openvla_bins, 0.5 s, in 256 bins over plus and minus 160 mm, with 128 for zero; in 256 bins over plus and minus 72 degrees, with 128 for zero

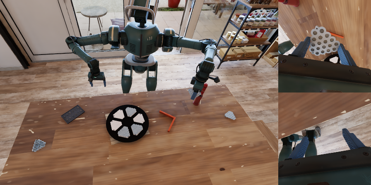R -323 -60 1179, -3 66 75, -100 -1 -3, 92. L 343 4 928, -4 66 75, -40 68 -61, 74. Base. Camera 983, 4 -66 -75

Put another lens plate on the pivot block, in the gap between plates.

128 128 128 128 128 128 213 44 147 106 128 141 143 160 128 128 128
